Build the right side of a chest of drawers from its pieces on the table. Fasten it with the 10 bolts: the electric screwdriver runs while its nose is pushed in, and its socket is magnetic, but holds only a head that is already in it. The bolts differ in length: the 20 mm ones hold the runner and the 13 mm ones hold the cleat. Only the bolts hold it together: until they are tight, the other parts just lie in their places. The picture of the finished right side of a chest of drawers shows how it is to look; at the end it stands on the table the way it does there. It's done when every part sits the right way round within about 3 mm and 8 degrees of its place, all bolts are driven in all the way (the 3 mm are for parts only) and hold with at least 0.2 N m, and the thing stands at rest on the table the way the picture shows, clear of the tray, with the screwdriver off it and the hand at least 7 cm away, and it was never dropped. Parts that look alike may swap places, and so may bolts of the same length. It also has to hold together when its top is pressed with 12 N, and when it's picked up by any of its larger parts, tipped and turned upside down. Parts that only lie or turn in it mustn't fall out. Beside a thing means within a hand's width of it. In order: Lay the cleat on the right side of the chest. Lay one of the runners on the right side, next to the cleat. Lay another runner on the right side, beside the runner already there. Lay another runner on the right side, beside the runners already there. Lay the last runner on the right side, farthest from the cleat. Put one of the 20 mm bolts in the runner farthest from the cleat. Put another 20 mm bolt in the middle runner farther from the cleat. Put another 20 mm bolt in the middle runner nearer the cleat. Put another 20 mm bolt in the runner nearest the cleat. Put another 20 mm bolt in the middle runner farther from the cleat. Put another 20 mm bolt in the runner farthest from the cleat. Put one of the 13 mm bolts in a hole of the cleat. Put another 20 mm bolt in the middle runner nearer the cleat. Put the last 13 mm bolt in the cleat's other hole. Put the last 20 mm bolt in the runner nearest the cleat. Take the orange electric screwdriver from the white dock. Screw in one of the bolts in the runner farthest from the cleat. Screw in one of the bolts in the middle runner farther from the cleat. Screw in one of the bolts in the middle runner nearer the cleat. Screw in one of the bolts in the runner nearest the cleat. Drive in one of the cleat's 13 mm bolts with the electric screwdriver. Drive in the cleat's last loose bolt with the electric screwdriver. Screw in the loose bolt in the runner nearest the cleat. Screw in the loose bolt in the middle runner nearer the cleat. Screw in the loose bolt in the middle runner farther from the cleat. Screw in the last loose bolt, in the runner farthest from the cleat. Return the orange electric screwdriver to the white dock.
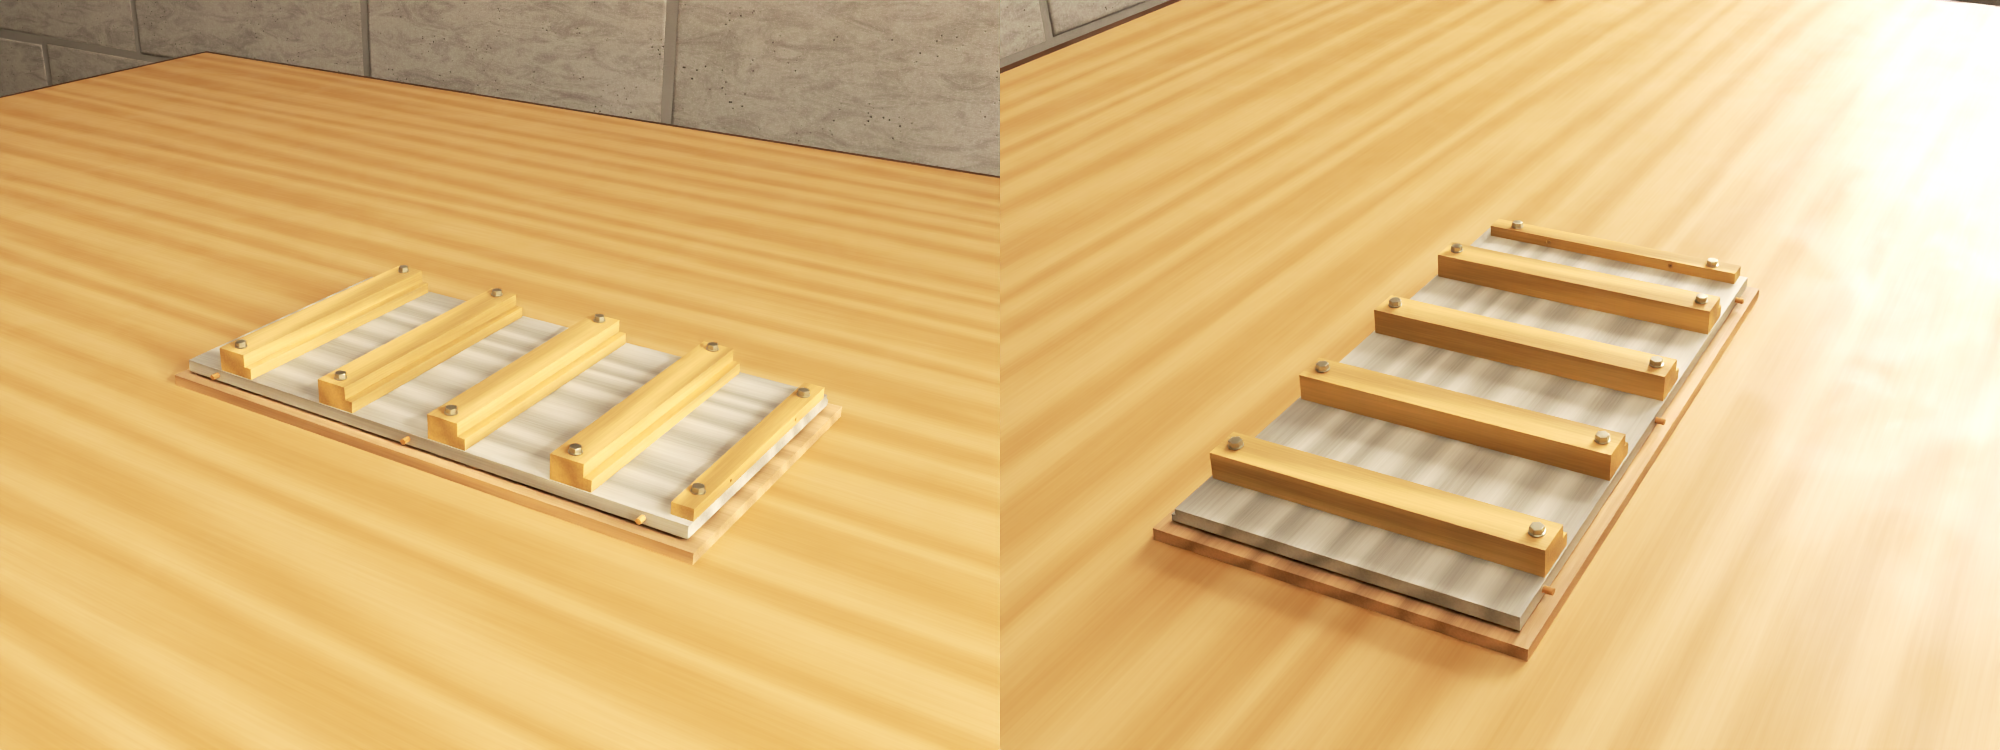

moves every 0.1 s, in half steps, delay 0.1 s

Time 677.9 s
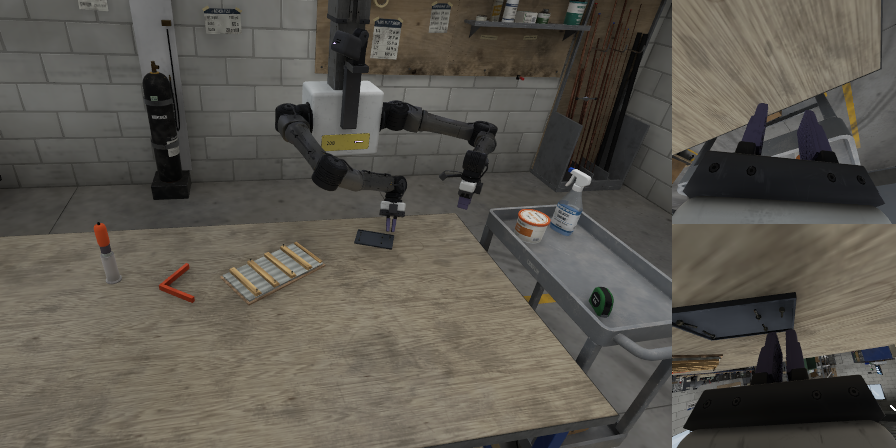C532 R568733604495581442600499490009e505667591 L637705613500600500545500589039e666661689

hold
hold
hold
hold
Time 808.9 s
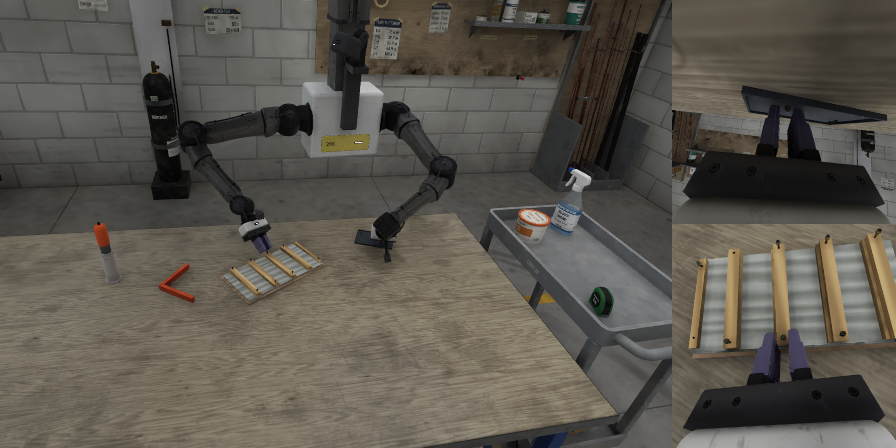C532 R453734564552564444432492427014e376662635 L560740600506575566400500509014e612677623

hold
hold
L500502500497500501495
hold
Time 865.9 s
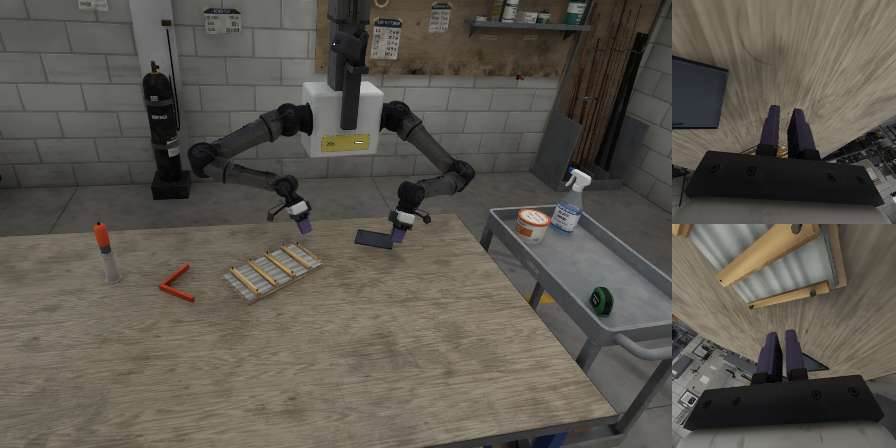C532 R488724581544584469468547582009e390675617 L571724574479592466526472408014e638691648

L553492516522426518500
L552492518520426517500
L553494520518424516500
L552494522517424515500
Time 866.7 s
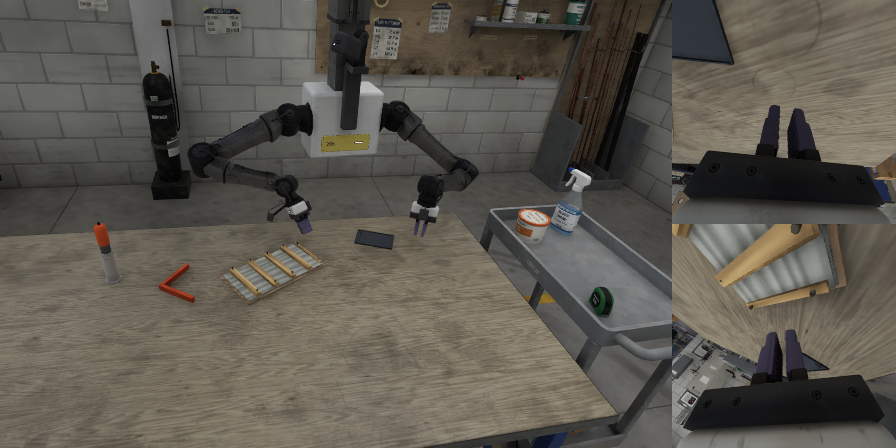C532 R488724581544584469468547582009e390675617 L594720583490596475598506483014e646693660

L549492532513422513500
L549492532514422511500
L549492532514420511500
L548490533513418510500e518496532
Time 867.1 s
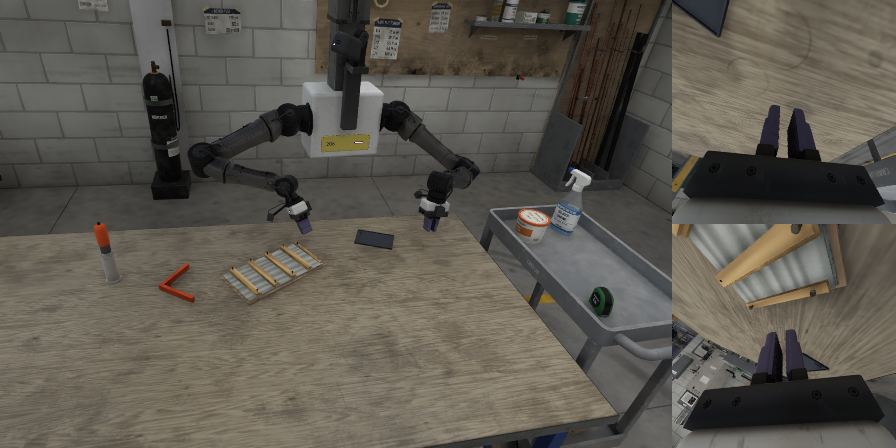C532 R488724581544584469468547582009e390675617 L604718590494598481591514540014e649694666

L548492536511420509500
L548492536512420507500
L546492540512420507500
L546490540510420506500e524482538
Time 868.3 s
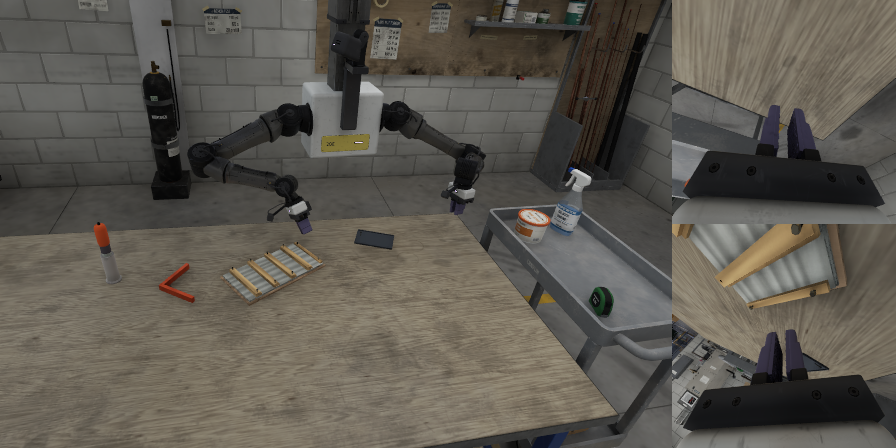C532 R488724581544584469468547582009e390675617 L633713615500600498443502582014e660687690

L513496513504474500500e506488513
hold
L502500501500498500500
hold
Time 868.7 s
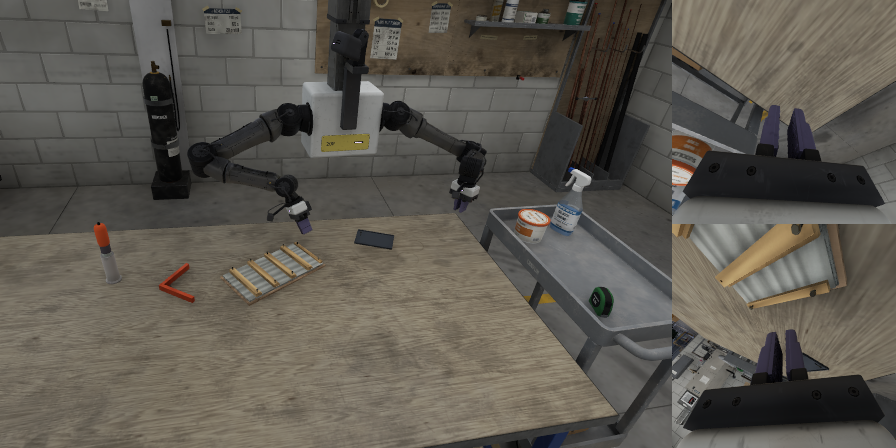C532 R488724581544584469468547582009e390675617 L635712617500600500430500572014e661685692

hold
hold
hold
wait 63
R505500503505504499500
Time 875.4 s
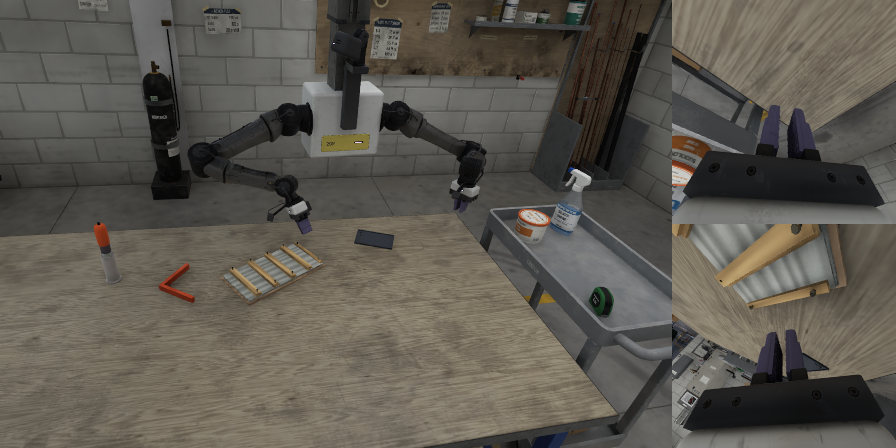C532 R488724581544584469468547582009e390675617 L635712617500600500431500572014e661685692

R512502507511512497500
R524504514520524494500
R538506523530534490500
R548506529538546491500
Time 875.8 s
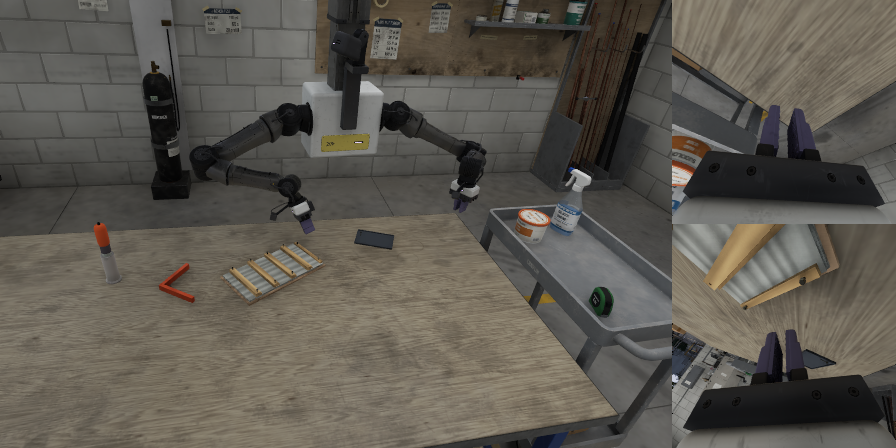C532 R493725584543586474485536592009e393679614 L635712617500600500431500572014e661685692

R555508533542554493500
R561508535542560497500
R563508536539564500500
R564510537532566505500
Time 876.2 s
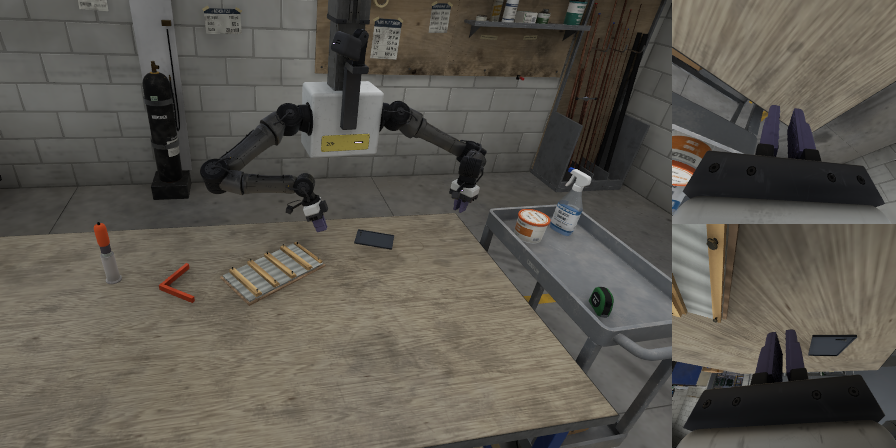C532 R505726591537591484527506596009e407690607 L635712617500600500431500572014e661685692

R564510537525568508500
R564510537517572510500e607554466
R564510534510572511500
R562508533499572509500
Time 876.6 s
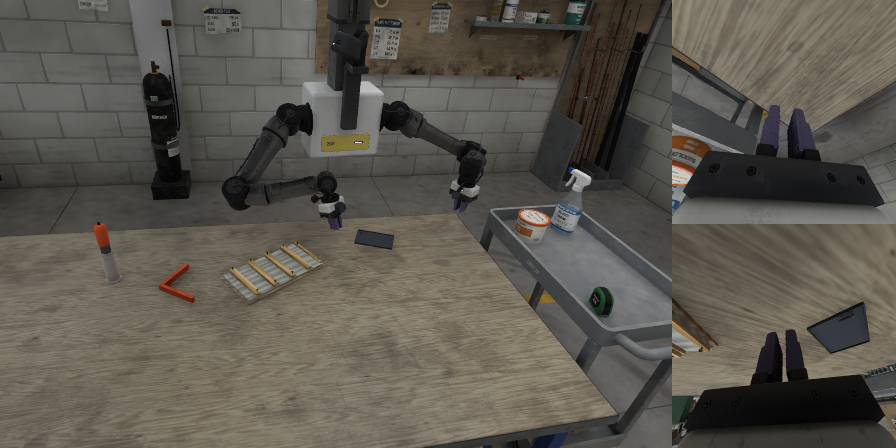C532 R519729599522596481571498571009e429701600 L635712617500600500431500572014e661685692

R562506533490572508500e622532480
R562506533482570503500e619500469
R561504527474568501500e620482467
R554506523470564496500e614474473
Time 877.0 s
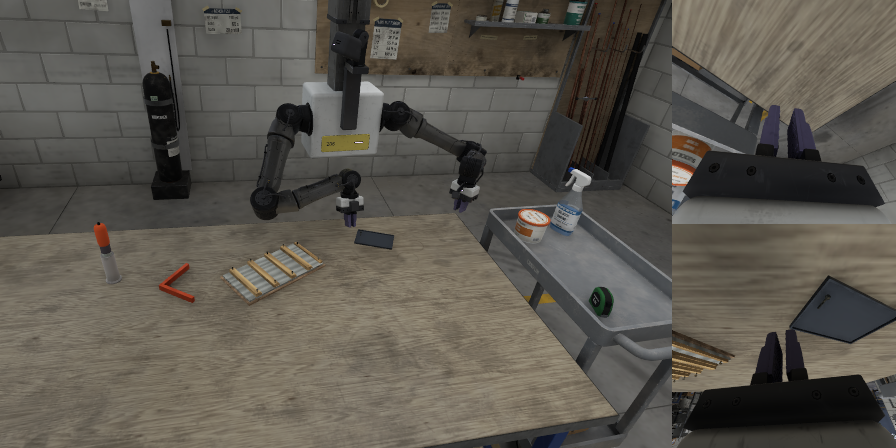C532 R532730605505593463596506526009e455704595 L635712617500600500430500572014e661685692

R549508523467556492500e613448468
R540510519470544491500e599434468
R530510511476534490500e582438477
R517512506485520493500e549460488
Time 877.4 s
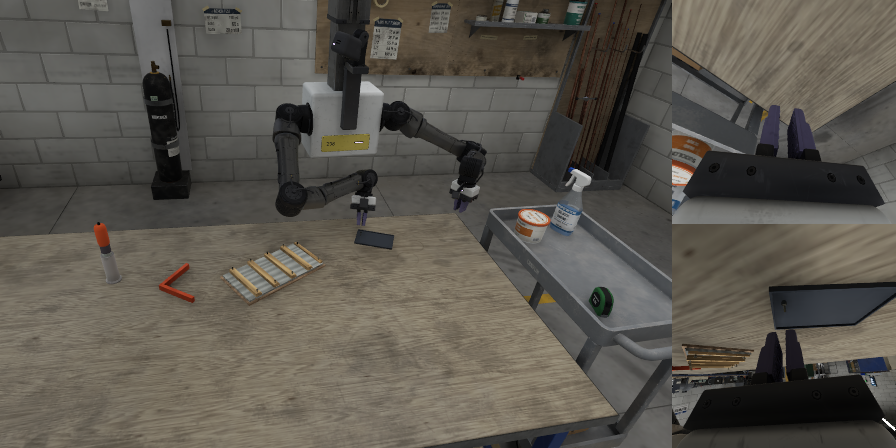C532 R541732609494582444600501491009e476693589 L635712617500600500430500572014e661685692

R507512504495508497500e525480494
hold
R499502502500500500500
hold
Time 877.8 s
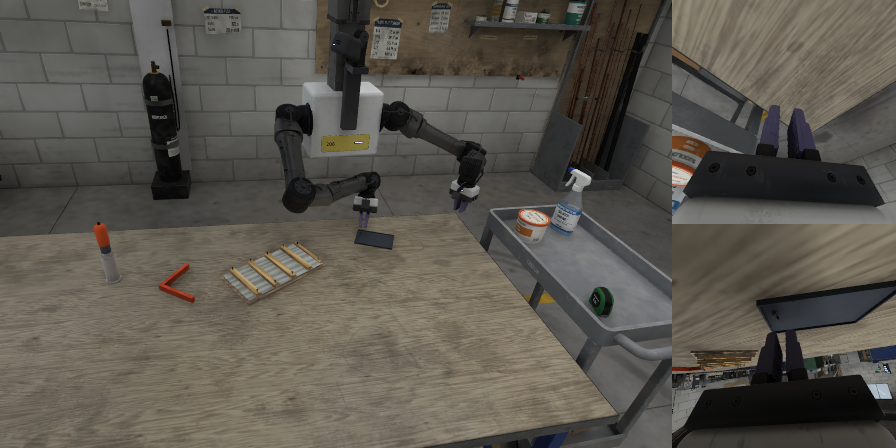C532 R542734610493581442599500488009e479690588 L635712617500600500431500572014e661685692

hold
R500500500
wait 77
R500502500
R498506499e501494498
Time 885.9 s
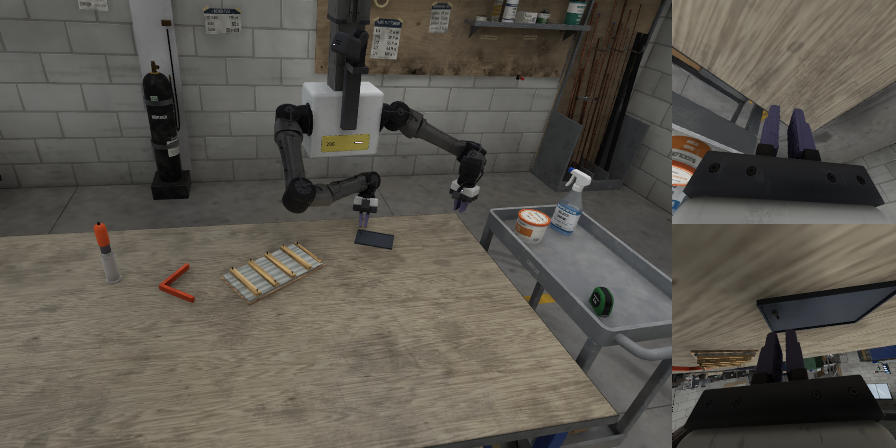C532 R542734610493581442599500488009e479690588 L635712617500600500431500572014e661685692

R497514498500502500500e500488496
R494520499e500488496
R494522499500502500500e502492497
R497518498e503490495
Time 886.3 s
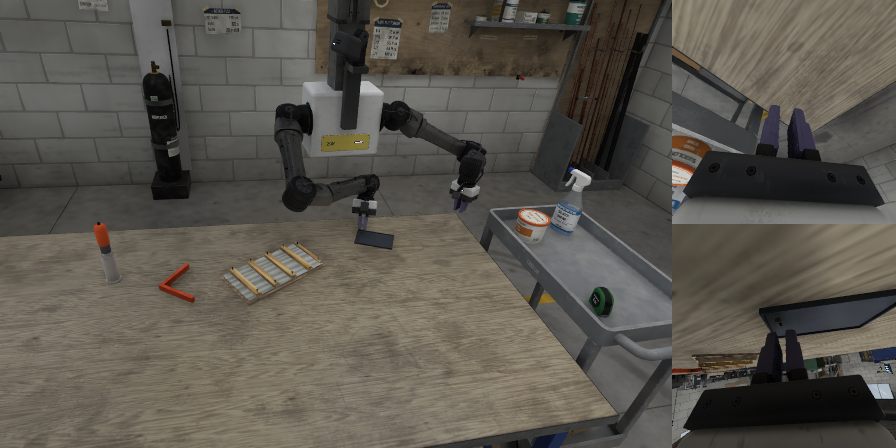C532 R541738610492581442599500487009e479688588 L635712617500600500431500572014e661685692

R498512499e505488496
R500506500e508486495
R503504499e510484495
Re512482496
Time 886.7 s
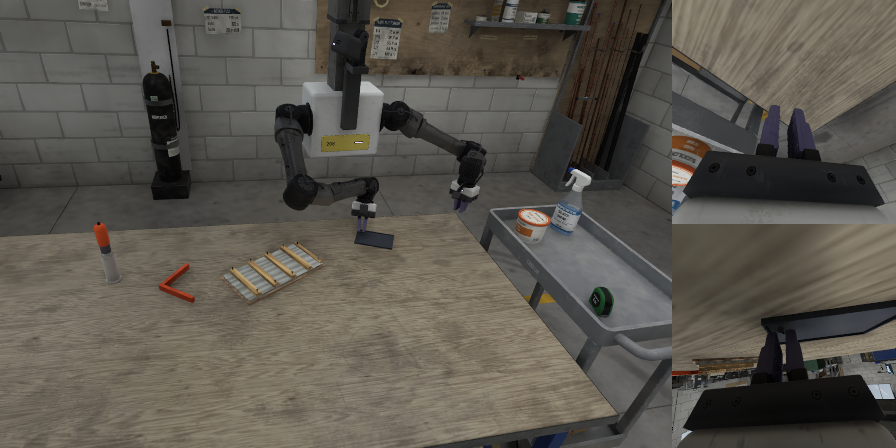C532 R541739609492581442599500486009e481685587 L635712617500600500431500572014e661686692

R503500499e511480497
R504500500e511480497
Re511484497
R500504500
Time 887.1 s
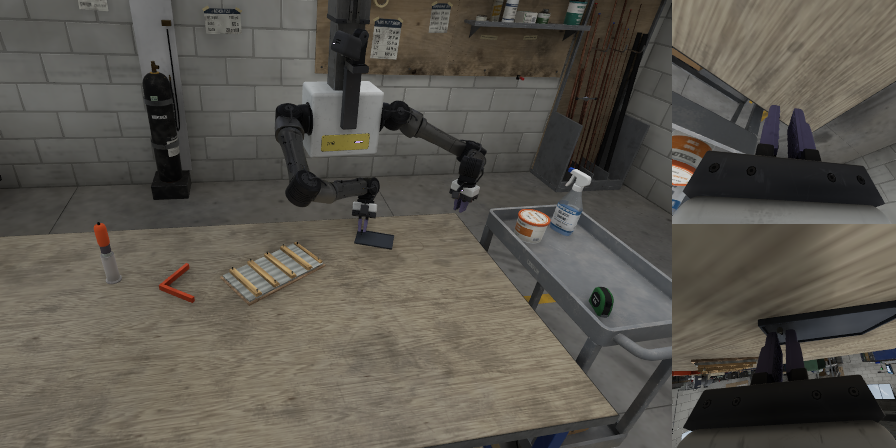C532 R541739609492581442599500486009e484681586 L635712617500600500431500572014e661685692

R498504499
R498506499
R500506500
hold
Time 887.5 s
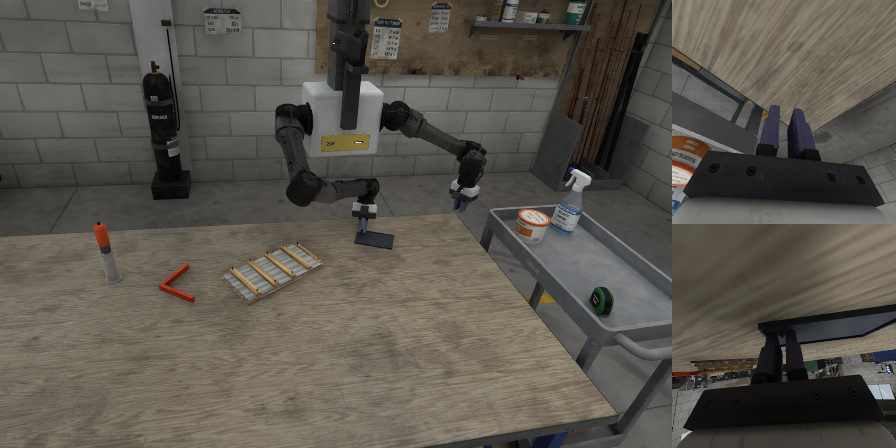C532 R541740609492581442599500486009e483682586 L635712617500600500431500572014e661685692

R500502500501500498497
hold
hold
R502502501500500500504
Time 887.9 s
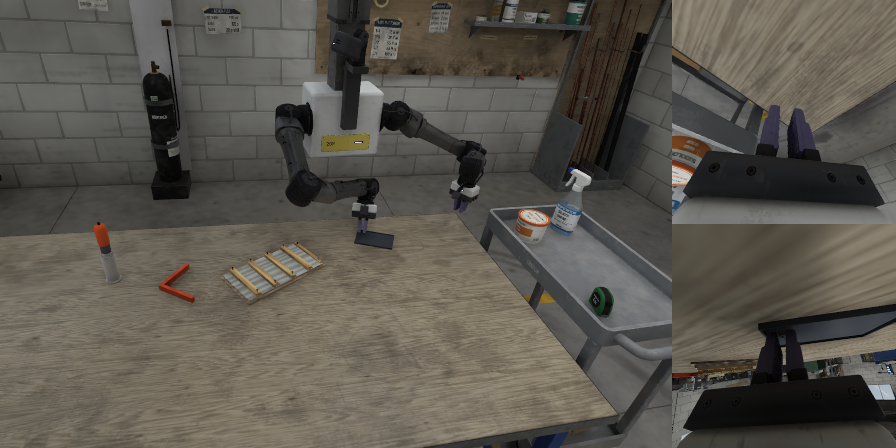C532 R541740609493581442599499486007e483682586 L635712617500600500431500572014e661685692

R502502501500500500504
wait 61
R500502500500500500490
R500498500
R500490500
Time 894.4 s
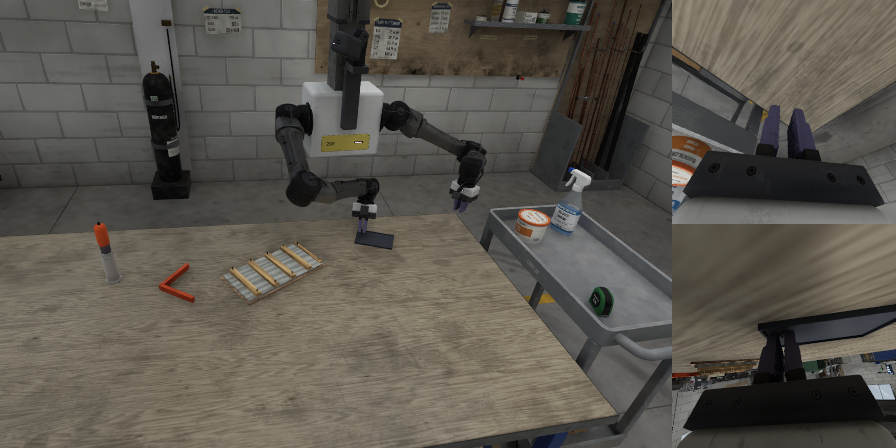C532 R541740609493581442599499486006e483682586 L635712617500600500431500572014e661685692

R492480493504502498500
R485474482508504495500
R471476466516508493500e440474480
R457482451523510488500
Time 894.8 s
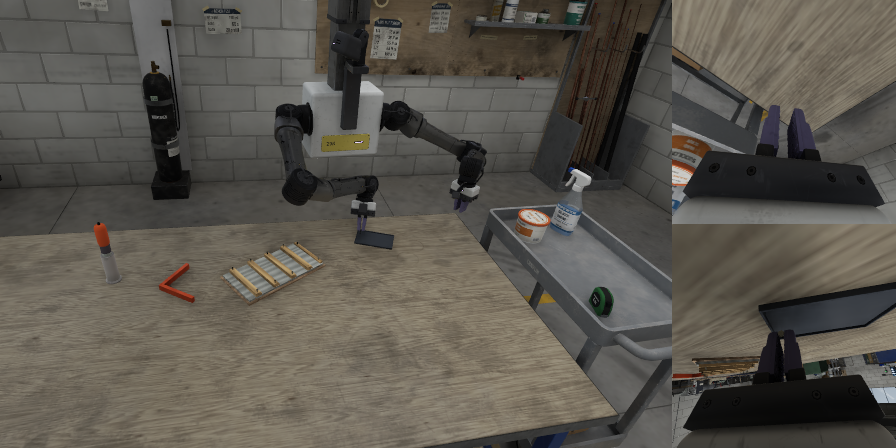C532 R538736606493585447599497483006e476678583 L635712617500600500431500572014e661685692

R447488437528512484500
R439496431534514483500
R440498429535514481500e371480504
R441496427535514481500
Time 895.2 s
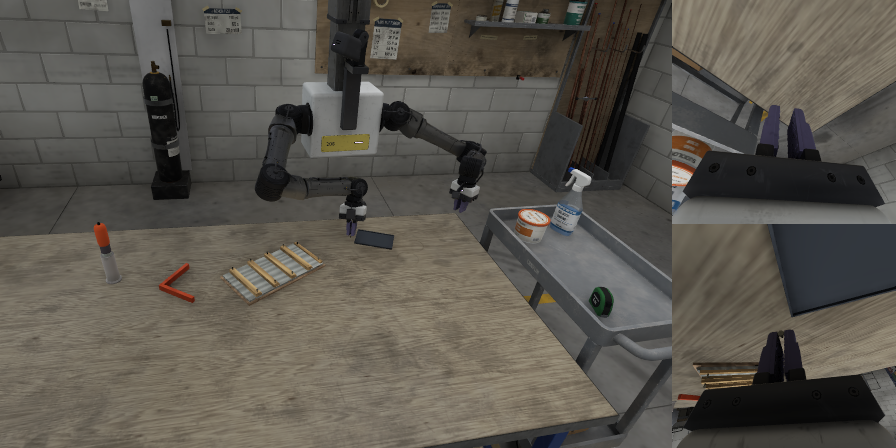C532 R526734592500595469596490472006e449674582 L635712617500600500431500572014e661686692

R441492427535516481500
R439492428535516481500
R439496428534514483500
R440496426534514483500
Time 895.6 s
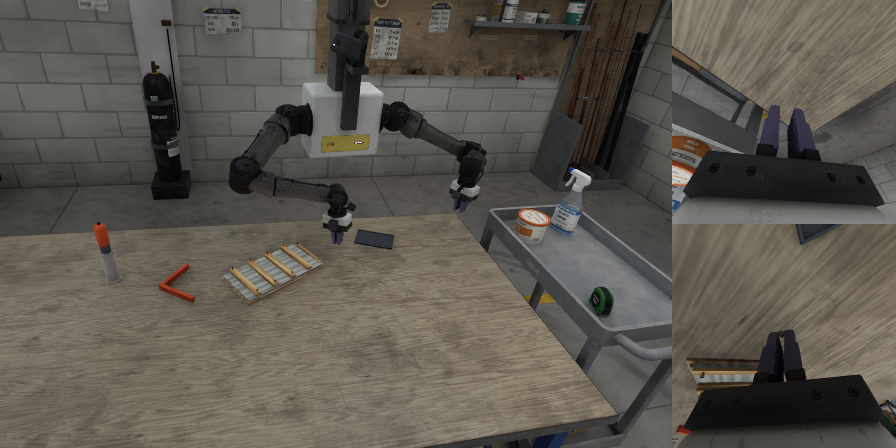C532 R513732576511599493590487459006e428671587 L635712617500600500431500572014e661686692

R440494426535514481500e446490523
R440492426535516481500
R440492426535516481500
R443494428534514483500
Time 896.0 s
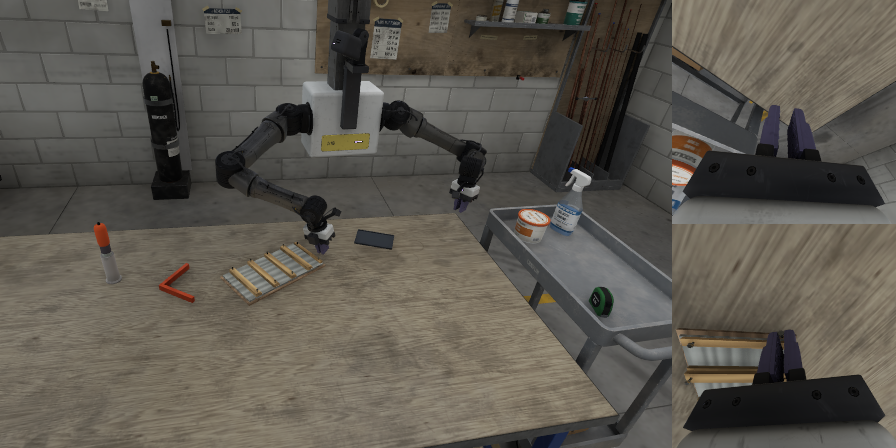C532 R500731560525595516583487446006e419671591 L635712617500600500431500572014e661685692

R444492431534514483500
R448496436533514485500
R458504449527512486500
R471510464518508490500
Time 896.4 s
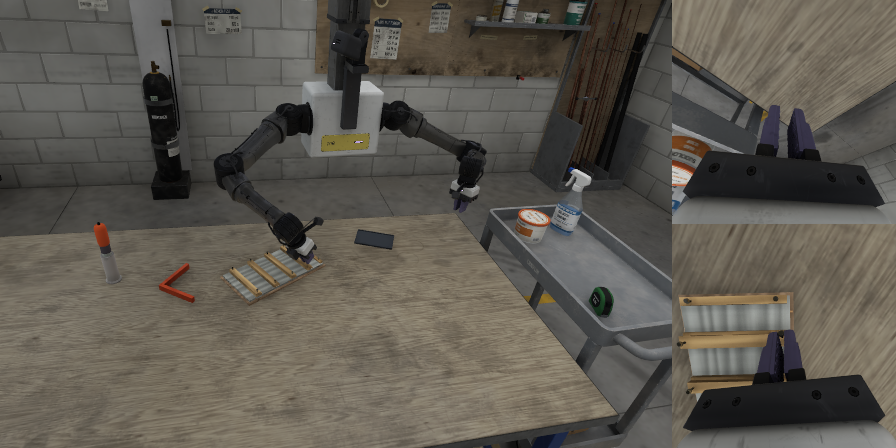C532 R489730547539585535576492435006e420674592 L635712617500600500430500572014e661685692

R485514479510504495500
R495516492505502499500
hold
R500504500
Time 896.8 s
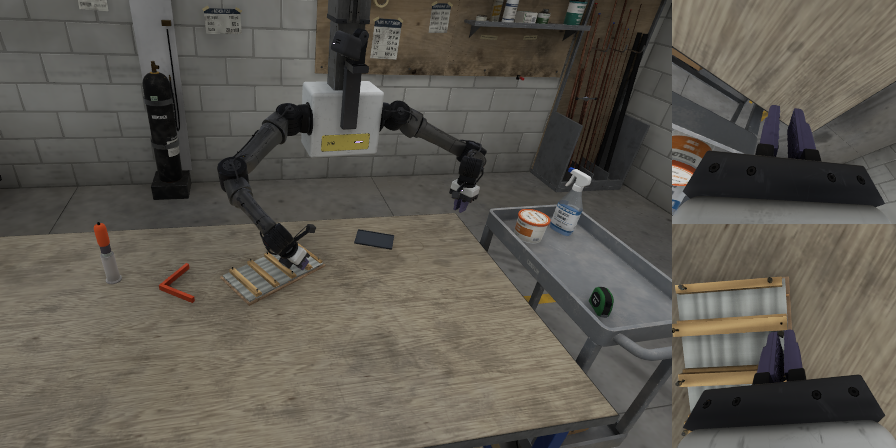C532 R487733544542582538574493433006e422676591 L635712617500600500431500572014e661685692

hold
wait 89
R502500501
R506502506501500498500
R510504511
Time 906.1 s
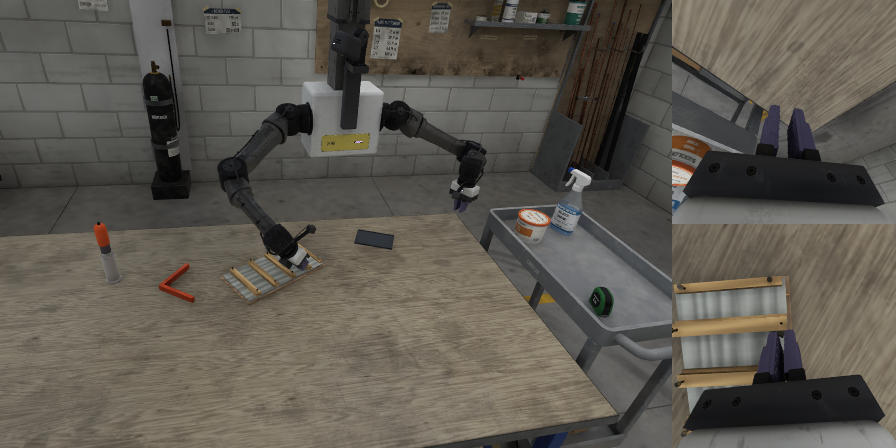C532 R487733544542583538574493433006e422676591 L635712617500600500431500572014e661685692

R511506513
R510506511
R508504507
R504502505
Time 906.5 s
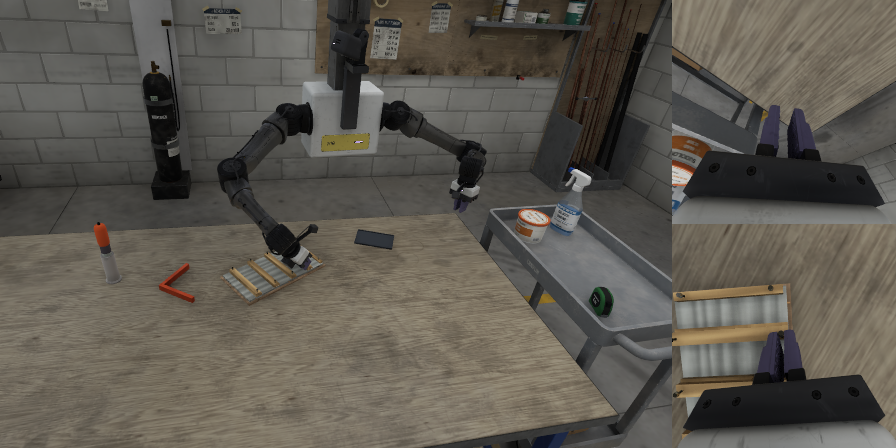C532 R490734547542582538574493433006e422677591 L635712617500600500431500572014e661685692

R502504504
R501506503
hold
R502502501
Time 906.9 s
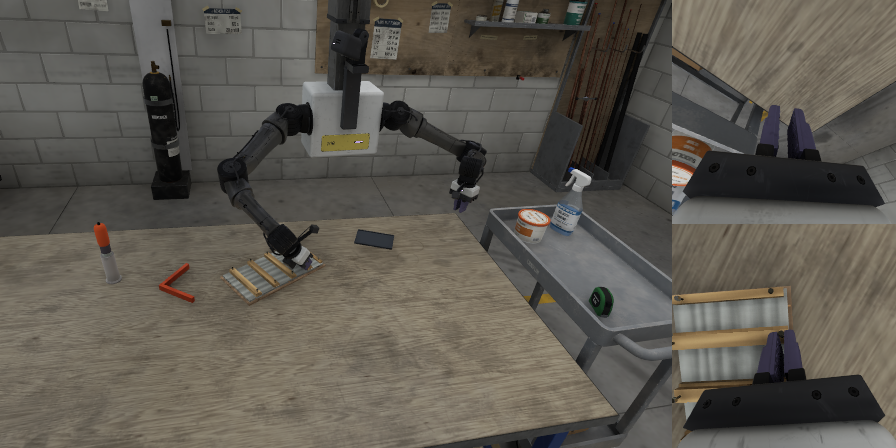C532 R490735547542582538574493433006e422677592 L635712617500600500431500572014e661685692

hold
R501500503
R501500503
hold
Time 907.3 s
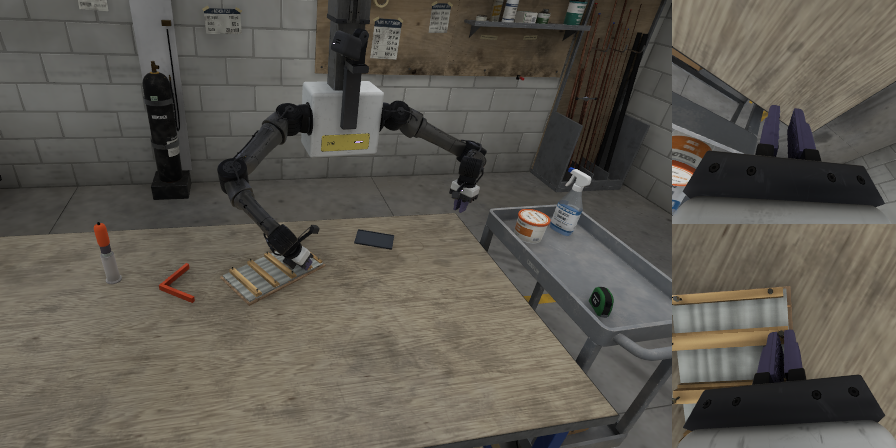C532 R490735547542582538574493433006e422677592 L635712617500600500431500572014e661685692

R501502503
R502502504503500499500
R501502503509500494500
R500504500513500487500
